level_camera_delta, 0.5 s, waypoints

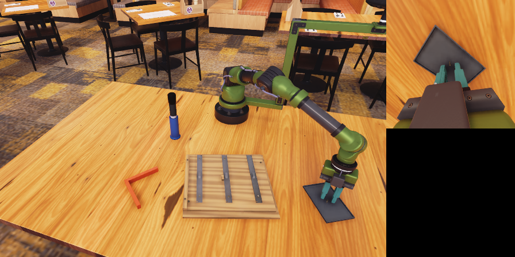R 441 702 536, -6 99 -10, -85 0 52, 22. Camera 720, -1 60 80, 100 2 0

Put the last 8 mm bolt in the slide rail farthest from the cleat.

R500503501501500500478
